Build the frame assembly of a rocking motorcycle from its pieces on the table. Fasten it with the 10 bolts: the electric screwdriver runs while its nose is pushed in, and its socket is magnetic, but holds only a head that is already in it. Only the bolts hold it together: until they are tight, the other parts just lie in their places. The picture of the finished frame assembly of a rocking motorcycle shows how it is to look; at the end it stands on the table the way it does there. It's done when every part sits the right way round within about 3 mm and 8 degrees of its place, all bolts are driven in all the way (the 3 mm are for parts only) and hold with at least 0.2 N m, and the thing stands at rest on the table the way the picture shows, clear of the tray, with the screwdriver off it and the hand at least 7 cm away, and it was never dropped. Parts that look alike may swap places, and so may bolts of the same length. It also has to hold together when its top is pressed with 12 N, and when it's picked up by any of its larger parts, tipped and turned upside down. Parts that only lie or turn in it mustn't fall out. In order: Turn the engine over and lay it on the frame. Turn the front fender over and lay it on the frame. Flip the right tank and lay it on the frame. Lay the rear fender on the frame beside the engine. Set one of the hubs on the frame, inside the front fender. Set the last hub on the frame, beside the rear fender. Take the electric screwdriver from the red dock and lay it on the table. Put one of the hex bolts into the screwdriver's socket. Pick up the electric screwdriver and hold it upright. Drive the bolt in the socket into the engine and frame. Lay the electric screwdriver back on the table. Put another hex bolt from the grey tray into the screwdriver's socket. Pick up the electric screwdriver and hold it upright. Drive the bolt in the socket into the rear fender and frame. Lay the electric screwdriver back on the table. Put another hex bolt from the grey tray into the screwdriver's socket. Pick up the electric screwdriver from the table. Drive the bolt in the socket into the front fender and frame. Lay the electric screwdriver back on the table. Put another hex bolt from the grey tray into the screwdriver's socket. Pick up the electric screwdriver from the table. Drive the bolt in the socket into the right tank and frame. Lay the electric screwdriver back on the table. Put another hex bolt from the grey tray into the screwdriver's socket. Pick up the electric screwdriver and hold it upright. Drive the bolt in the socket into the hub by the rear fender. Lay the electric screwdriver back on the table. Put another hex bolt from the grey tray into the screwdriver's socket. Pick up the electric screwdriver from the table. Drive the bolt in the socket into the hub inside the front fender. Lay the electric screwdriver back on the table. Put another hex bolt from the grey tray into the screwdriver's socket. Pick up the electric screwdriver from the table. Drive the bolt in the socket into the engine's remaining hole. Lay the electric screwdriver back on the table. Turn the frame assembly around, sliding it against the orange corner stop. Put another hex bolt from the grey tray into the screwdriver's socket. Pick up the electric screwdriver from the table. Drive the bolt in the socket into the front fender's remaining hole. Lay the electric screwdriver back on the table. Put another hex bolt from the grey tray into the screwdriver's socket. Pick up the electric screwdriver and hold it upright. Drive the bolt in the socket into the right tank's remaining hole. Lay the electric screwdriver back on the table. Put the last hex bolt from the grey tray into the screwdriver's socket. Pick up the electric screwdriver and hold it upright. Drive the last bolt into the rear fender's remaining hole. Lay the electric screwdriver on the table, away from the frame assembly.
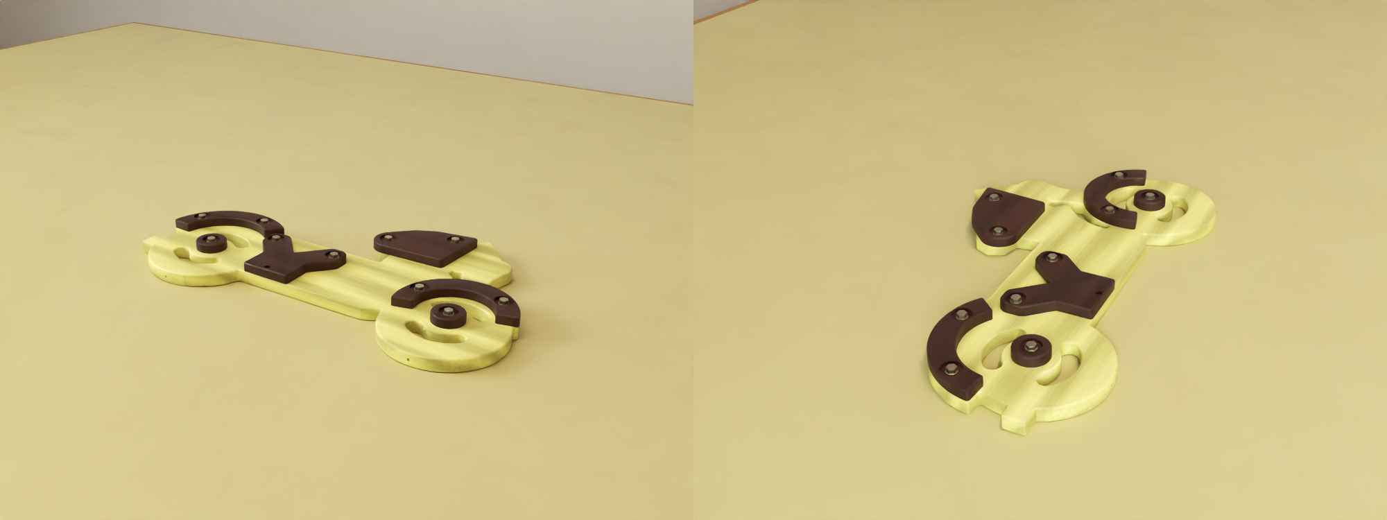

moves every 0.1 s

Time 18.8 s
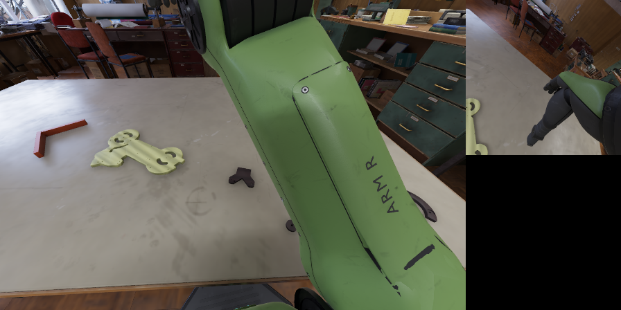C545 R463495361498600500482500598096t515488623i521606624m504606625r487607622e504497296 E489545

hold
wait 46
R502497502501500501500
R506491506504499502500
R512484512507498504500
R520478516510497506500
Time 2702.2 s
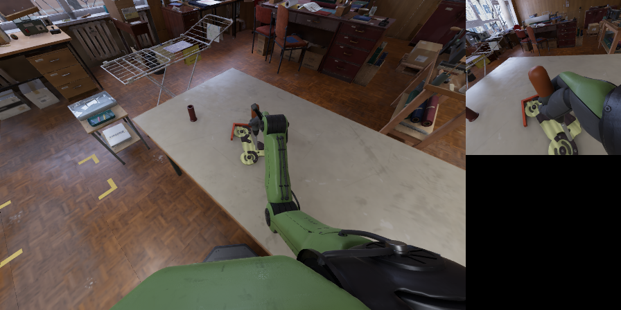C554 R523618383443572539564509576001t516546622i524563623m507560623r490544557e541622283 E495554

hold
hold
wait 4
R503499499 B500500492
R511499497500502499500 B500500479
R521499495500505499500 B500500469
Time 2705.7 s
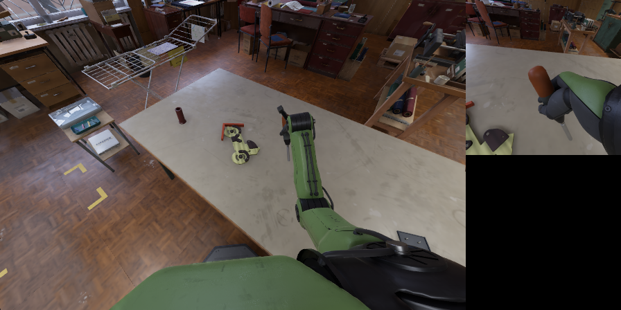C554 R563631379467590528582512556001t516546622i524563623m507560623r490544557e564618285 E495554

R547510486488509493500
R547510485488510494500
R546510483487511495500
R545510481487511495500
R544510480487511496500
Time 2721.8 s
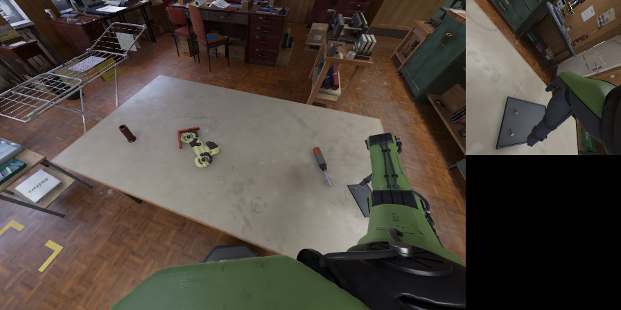C554 R657650321490594468592497462070t515489623i515604624m506544574r490540566e603595281 E495554

R503503501503498495500t500516500i499488501
R505506502505496492500t500513498i500484496
R505508503507494490500t500509493i500488493
R502509504509492489500t501511486i501487483
R499509505511491489500t501510485i501489486
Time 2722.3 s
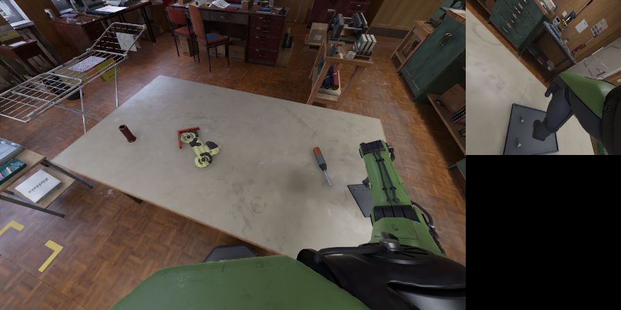C554 R659654323508598480595486470034t516512614i515580613m506544574r490540566e605600273 E495554

R495509505511491490500t501511489i501490491
R492509504511491492500t501511495i502490498
R492512503509493496500t501510498i502488500
R494515502506495499500t501510499i501488500
R496513502503497500500i500495500
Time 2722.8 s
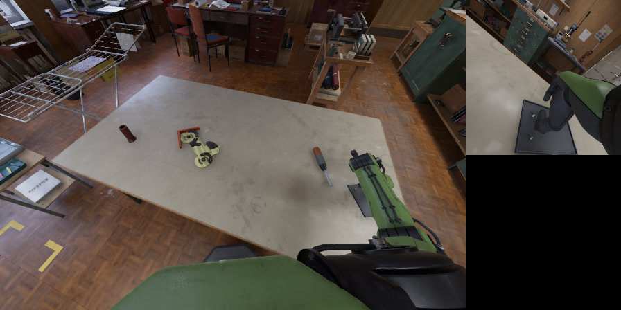C554 R656660325518598497596481480011t517528606i518563608m506544574r490540566e606604261 E495554

Ri500495500
Rt500505500
R500501500500500500500t500496500i501497499
Rt500499499i501494498m500500497r500500497
Rt500501499i501494498
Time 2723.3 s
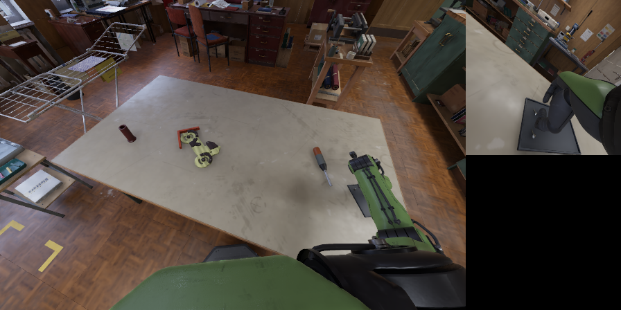C554 R656661325518598497596482481006t517529606i519558607m506543572r490540564e606605260 E495554

Rt500503499m501500497r500500497
Rt500503499m501500497r500500497
Rt500502501i499504501m500500502r500500503
Ri499505502m500500502
Rt500501501m499501503
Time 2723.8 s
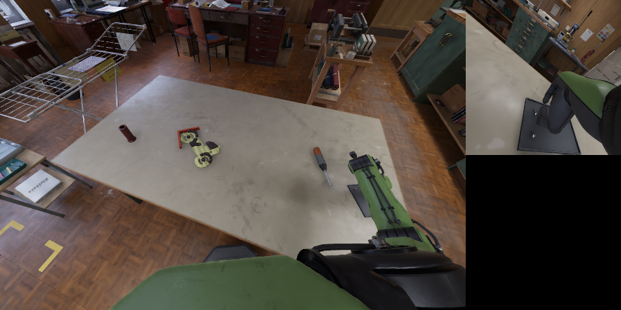C554 R656661325518598497596482481003t517534606i518559608m506543572r490540565e606605260 E495554

Rm500500502
Rm500500502
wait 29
R500501502t500505500i501495500
R500506507502499502500
R501513511503499503500i501495499
R501516509503499504500i500495499
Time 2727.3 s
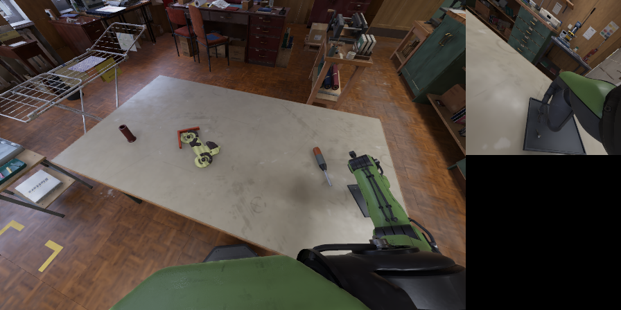C554 R656663328515599500597485481000t518538606i519555608m506544574r490540566e604605262 E495554

R501515505502499503500i500496500
R500509501500500502500t500502500i500497500
R499503497t500504500
R499499496498501500500
R499499495497501500500t500501499i500497499
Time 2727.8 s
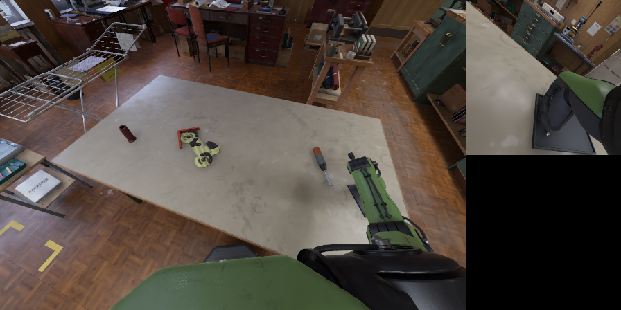C554 R656668328512599499597488481000t517541607i519552608m506544574r490540566e603606264 E495554

R499500495496501501500t501504497i501494497m500500497r500500497
R499500495
R498500495497501500500m500500497r500500497
R499500494497501500500m500500497r500500497
R499500495496501501500m500500497r500500497
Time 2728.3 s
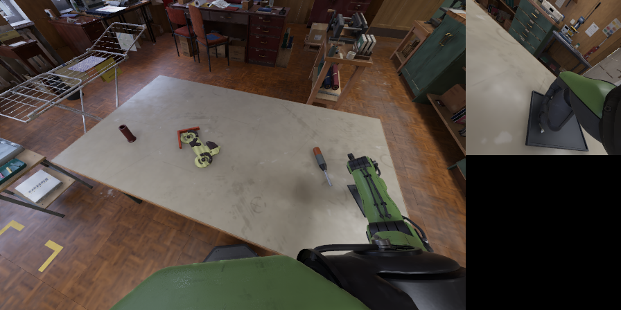C554 R656668325512599494597487480000t518540606i519551608m507544570r490540562e603606264 E495554

R499500495m500500497r500500497
R499500495497500501500m500500497r500501497
R499500494497500501500m500500497
R499500494497501501500m500500497r500501498
R499500494497501501500m500500497r500501498
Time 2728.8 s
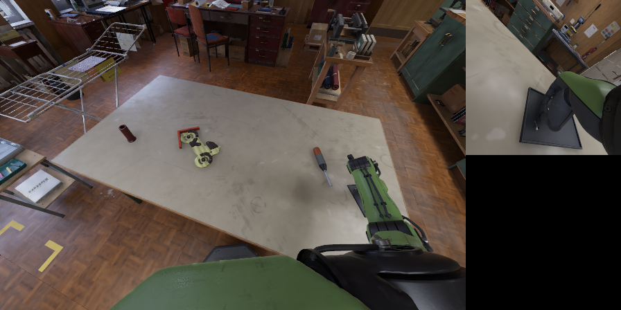C554 R655668322510599488597487480000t518540606i519551608m507544565r490541558e603606265 E495554

R499499495497501501500m500501498
R499499495497500501500r500501499
R499500494497500501500m500501499
R499500494497501501500
R499500495497501501500
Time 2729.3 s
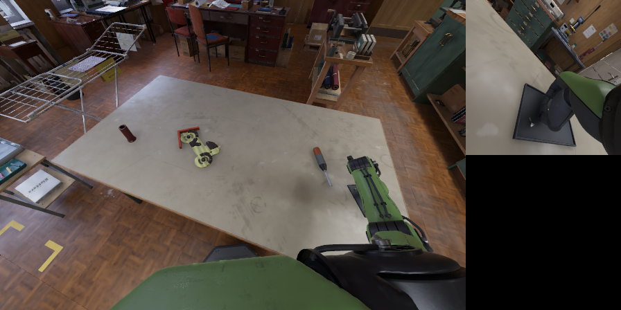C554 R655668319509598482597487479000t518540606i519551608m507545563r490543556e603606265 E495554

R499498496497500500500
R499493496498500499500
R498487493498500497500
R496484484497501495500
R495484476495501493500
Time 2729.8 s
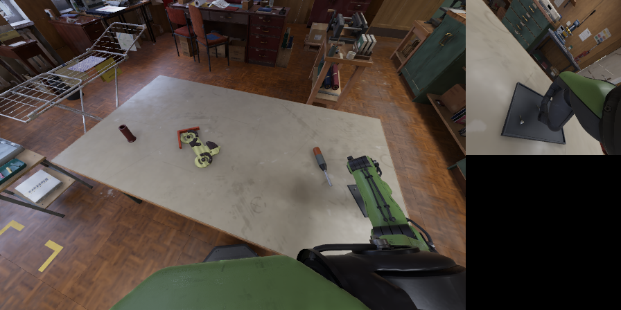C554 R654664316511597478597484480000t518540606i519551608m507545563r490543556e605606261 E495554

R496487477496501494500
R497491483497501496500
R499495492498500498500
hold
hold
